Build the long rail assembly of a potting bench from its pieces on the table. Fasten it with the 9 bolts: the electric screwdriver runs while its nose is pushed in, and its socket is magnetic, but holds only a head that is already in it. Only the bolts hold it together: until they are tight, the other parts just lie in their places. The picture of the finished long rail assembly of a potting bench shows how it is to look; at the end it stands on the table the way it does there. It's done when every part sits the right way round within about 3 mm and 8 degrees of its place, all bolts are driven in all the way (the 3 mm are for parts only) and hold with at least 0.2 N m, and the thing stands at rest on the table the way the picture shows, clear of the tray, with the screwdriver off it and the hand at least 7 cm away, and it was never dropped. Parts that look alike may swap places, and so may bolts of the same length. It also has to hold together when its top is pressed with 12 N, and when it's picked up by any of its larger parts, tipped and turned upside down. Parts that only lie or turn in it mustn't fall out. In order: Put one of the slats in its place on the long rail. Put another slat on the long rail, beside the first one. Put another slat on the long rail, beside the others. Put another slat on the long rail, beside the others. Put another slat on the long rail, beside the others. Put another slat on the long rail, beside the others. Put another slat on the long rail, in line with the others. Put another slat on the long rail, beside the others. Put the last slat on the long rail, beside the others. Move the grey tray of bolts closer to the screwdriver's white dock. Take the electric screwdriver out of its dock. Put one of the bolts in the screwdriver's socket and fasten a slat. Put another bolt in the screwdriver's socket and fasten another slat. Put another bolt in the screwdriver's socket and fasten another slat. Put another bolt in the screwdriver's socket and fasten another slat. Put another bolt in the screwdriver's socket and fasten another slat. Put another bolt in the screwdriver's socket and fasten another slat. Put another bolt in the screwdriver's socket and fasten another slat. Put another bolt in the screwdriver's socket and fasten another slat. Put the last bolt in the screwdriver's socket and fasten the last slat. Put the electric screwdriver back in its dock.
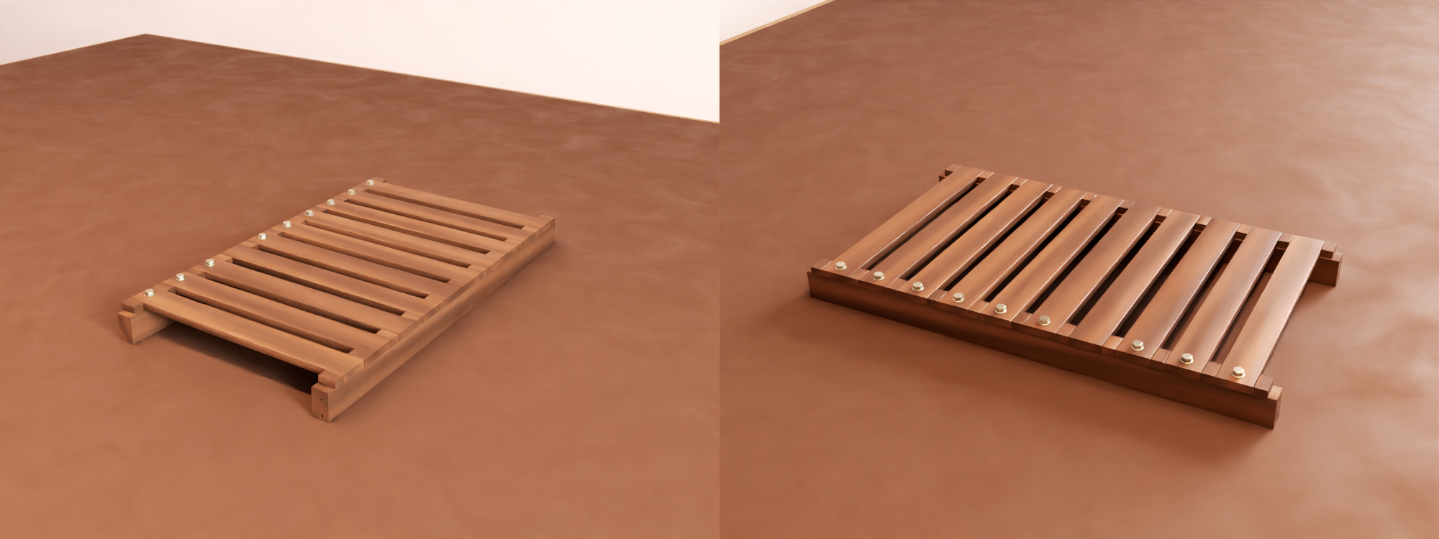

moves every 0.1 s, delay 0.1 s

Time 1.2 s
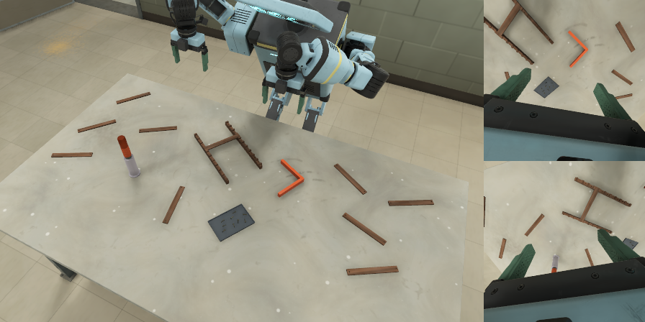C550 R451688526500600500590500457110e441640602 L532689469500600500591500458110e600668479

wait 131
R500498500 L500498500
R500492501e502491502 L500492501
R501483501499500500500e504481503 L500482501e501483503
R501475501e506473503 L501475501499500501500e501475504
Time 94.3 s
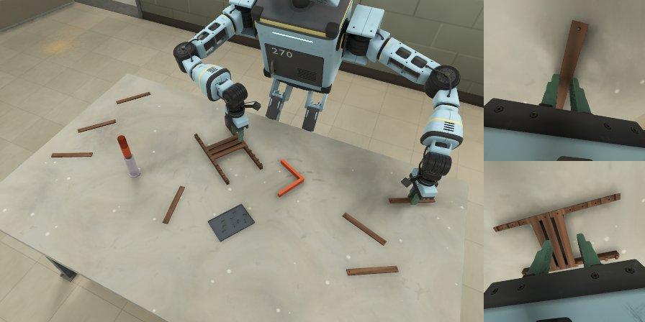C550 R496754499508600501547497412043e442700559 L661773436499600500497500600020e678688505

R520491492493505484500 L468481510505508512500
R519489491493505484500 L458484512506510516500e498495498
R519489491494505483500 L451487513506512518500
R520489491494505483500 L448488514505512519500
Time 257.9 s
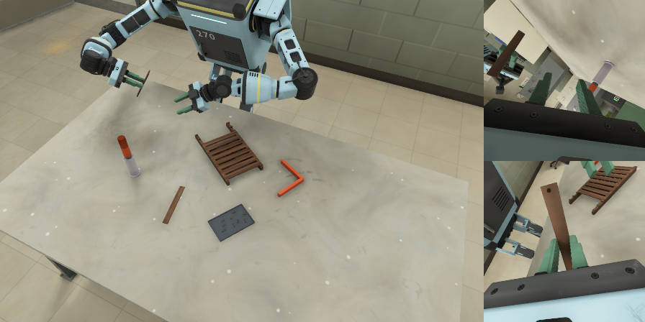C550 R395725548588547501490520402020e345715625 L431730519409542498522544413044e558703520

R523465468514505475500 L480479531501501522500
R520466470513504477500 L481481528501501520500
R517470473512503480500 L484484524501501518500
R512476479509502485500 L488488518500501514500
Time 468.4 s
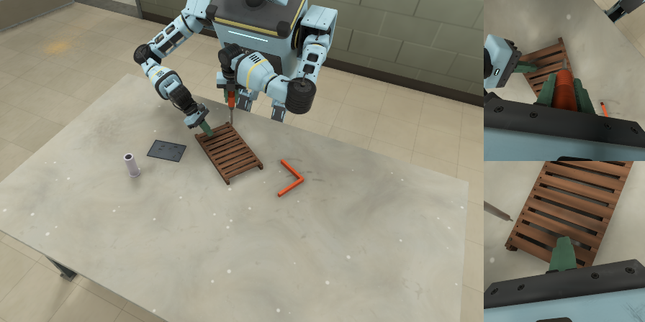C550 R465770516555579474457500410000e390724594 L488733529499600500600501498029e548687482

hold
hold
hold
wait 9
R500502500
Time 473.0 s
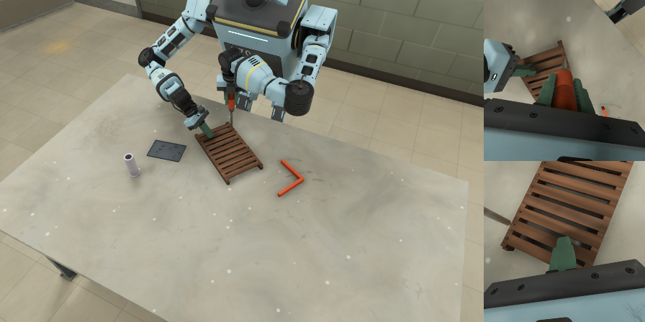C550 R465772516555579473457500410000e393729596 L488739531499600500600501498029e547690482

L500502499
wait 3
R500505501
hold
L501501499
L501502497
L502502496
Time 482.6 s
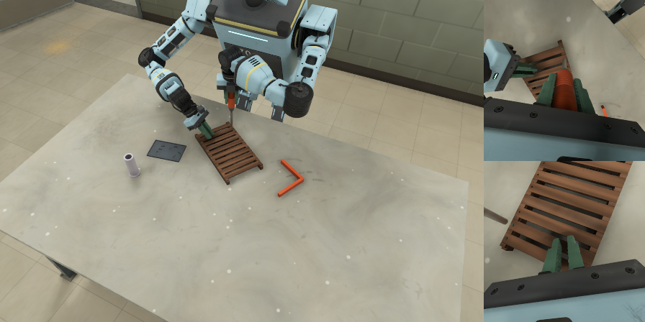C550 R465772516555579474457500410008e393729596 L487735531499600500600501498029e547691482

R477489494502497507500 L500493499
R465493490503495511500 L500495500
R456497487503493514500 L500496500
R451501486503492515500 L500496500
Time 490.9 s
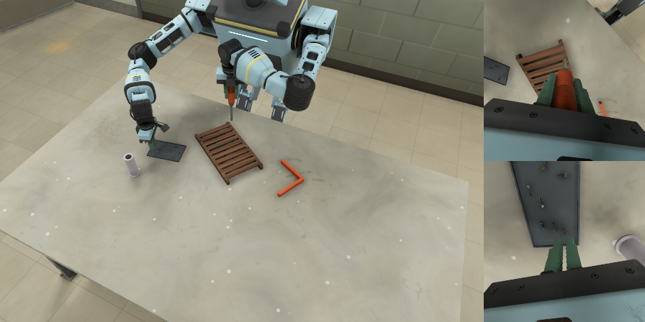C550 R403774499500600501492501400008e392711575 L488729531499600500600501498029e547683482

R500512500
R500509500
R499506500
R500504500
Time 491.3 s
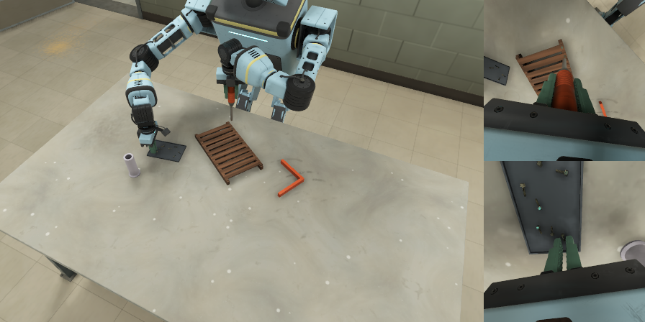C550 R403779499500600501492501400008e393713575 L488729531499600500600501498029e547683482

hold
R501501500500500500492
hold
hold
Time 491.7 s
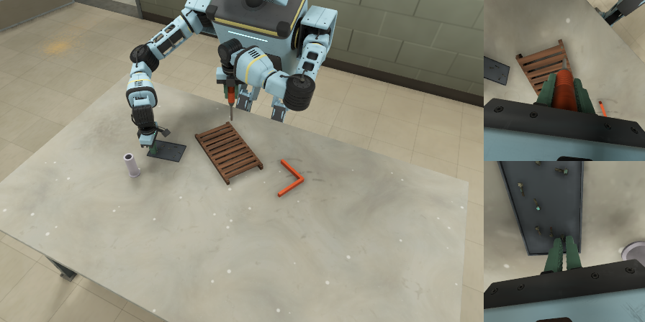C550 R403779499500600500492500400002e393713575 L488729531499600500600501498029e547683482

hold
hold
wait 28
R499499500 L500499498500500501500
R499495500 L499499493500500504500
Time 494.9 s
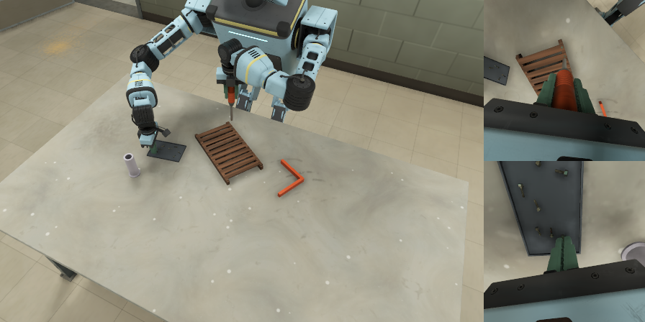C550 R403779499500600501492501400002e393713575 L488729531499600500600501498029e547684482

R502490500 L497499486500500509500
R507484499500499498500 L495499478500500514500
R515480499499499494500 L493500471501500519500
R525479499499499490500e498494500 L491499464501500523500
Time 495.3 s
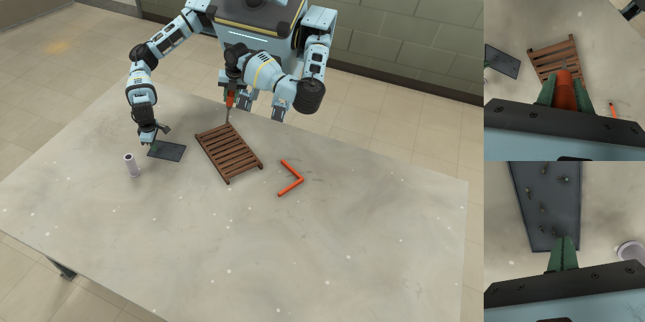C550 R406773499504600500493500400002e392711575 L485729522479598501598521498029e560687479

R535482498500499486500 L491498460501500525500
R544486497500498482500 L492497459501500526500
R549491497500498479500 L492498461500500525500
R550489496499498479500 L490499465500499522500
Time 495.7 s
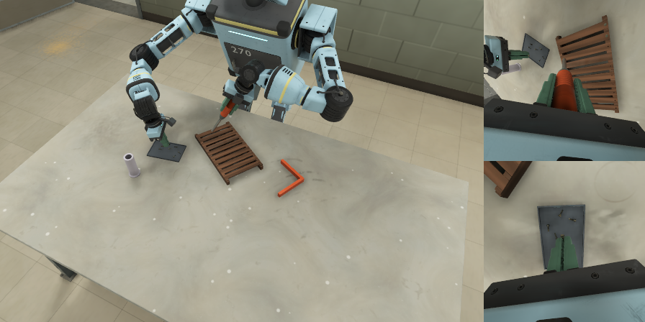C550 R424767498528596500496501400002e393713574 L482729505444583502583556499029e584696481

R548489497498498480500 L489501473500499517500
R542491498498498482500e507510498 L490504481500500512500
R533493499499498485500 L491505489500500507500
R522495500500499490500 L493505495500500503500
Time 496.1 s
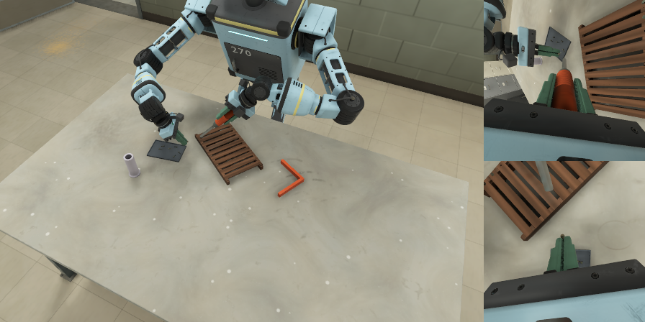C550 R443762497553585499499500400002e397717573 L478730496430571501571570499029e592702483

R513497501500500494500 L495503500
hold
R501500500 L500500500
hold
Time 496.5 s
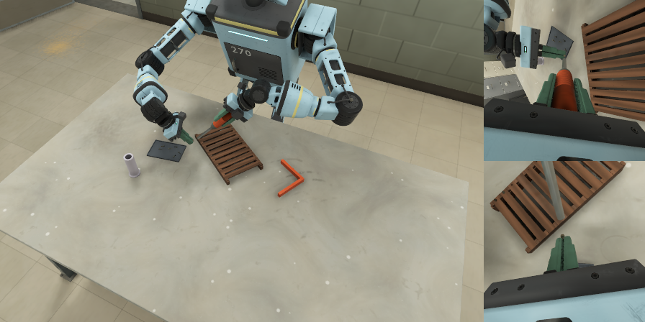C550 R446762497557582499499500400002e397719573 L476731495429571501571571499029e591703483

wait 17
L498501501
L496503502
L493505503
L491507503
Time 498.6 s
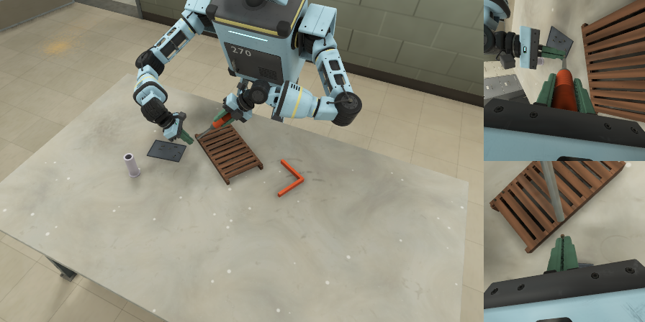C550 R446762497557582499499500400002e397719573 L475733496429571501571571499029e589704483

L492508503
L494506502
L496504501e496500499
L497502500
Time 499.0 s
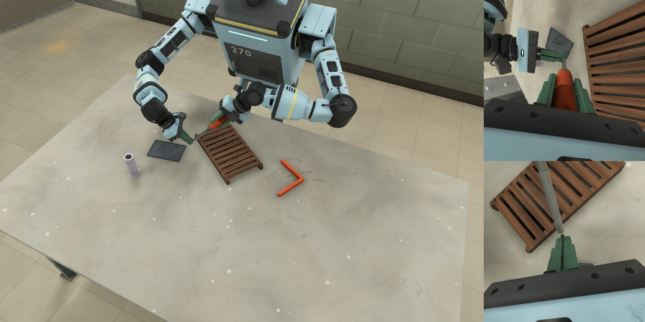C550 R446762497557582499499500400002e397719573 L472736497429571501571571499029e586705483

L498501501
L499500503
L501500503
L502501501
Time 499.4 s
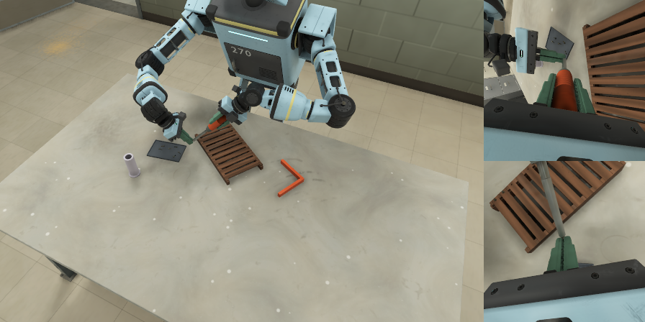C550 R446762497557582500499500400002e397719573 L471736497429571500571571499029e585706483

L501501498
L500500496
hold
L499499498
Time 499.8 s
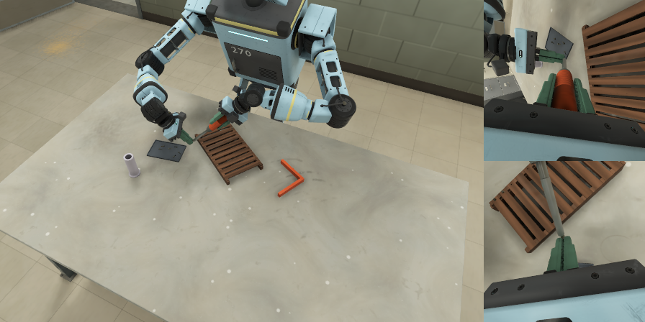C550 R446762497557582499499500400002e397719573 L472737497429571502571571499029e586706483

L498498499
L497498500
L498498502
L499499503
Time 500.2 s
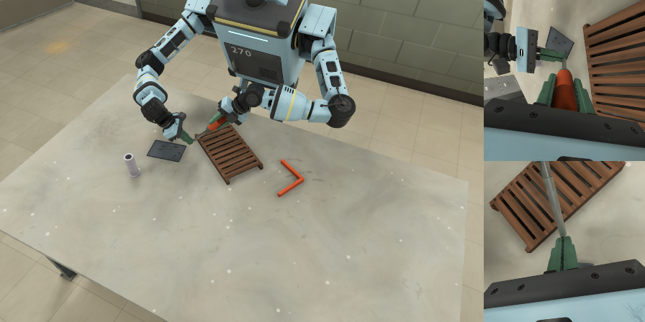C550 R446762497557582500499500400002e397719573 L471736496430571501571570499029e585705483

L500500503
L501501503
L500502501
L499503499
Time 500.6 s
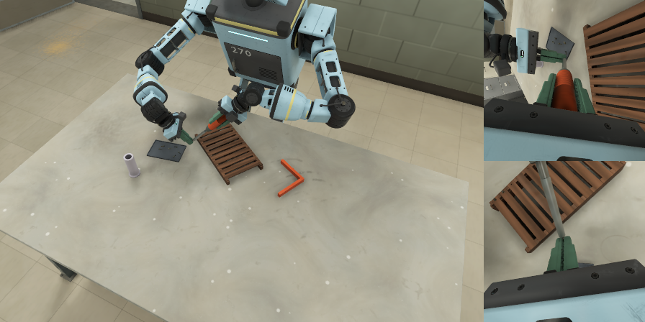C550 R446762497557582500499500400002e397719573 L471736497429571501571571499029e585706483

L497504499
L495505500
L495504500
hold
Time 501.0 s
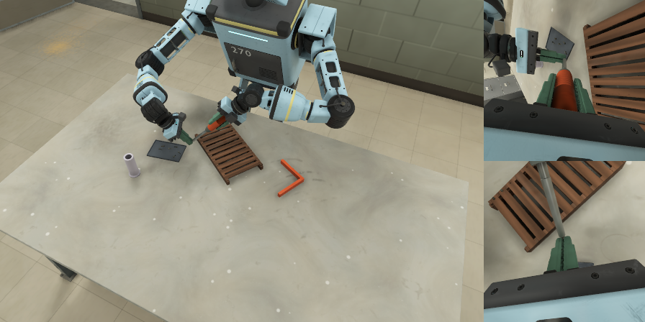C550 R445762497556583500499500400001e397719573 L470737497429571501571571499029e584706483

L499500500
L502498500
L502497500
hold
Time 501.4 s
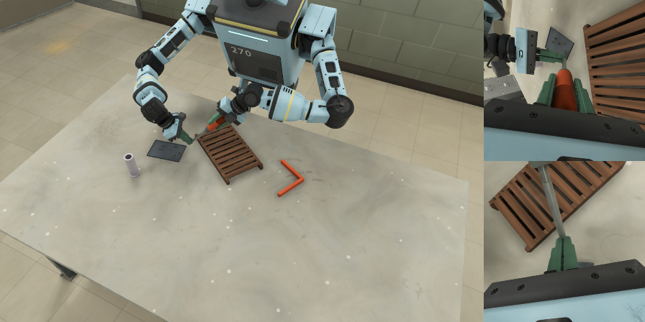C550 R446762497557582500499500400001e397719573 L470737497430571501571570499029e585706483

hold
hold
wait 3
R500500500500500500517
hold
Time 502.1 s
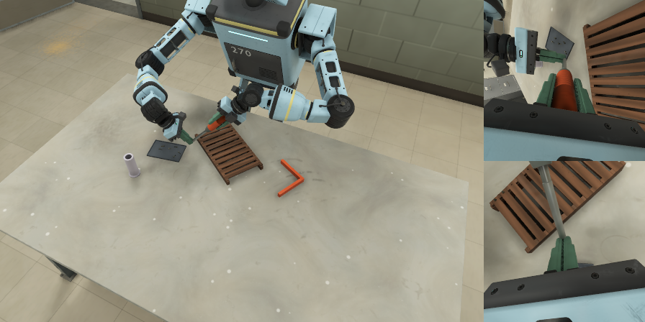C550 R446762497557582500499500400001e397719573 L470737497430571501571570499029e584706483

hold
hold
hold
hold
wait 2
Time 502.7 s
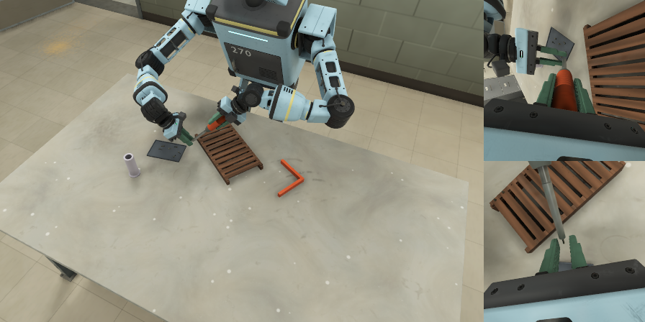C550 R446762497557582500499500400018e397719573 L470737497429571501571571499029e585706483

L501499500
L504497500
L507494501
L510491505500500497500
L514490509500500492500
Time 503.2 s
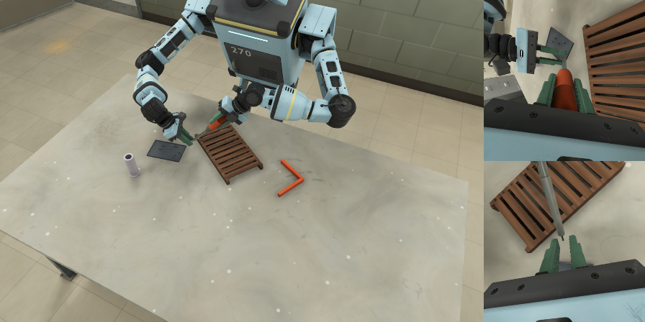C550 R446762497557582500499500400018e397719573 L472735497430571501571570499029e586704483

L517491517500500485500
L518493524500500479500
R502501501 L519494530499500474500
R504501502500502500500 L521495533499500471500e455470493
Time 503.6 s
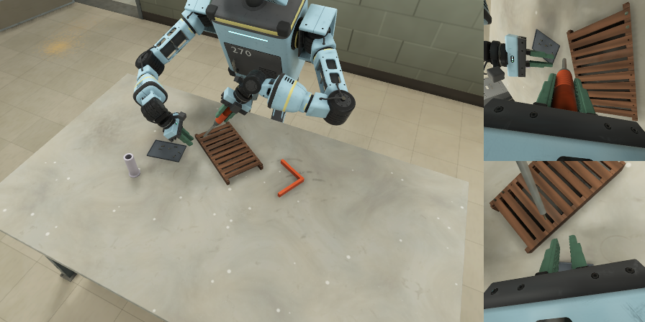C550 R446762497557582500499500400018e397719573 L480732505450587501587550499029e577695479

R510502506500506500500 L522497534499501472500
R518504509499510499482 L521498532500500474500
R528506515499514498500 L518502525500500478500
R534505519499518498500 L513504517499500484500
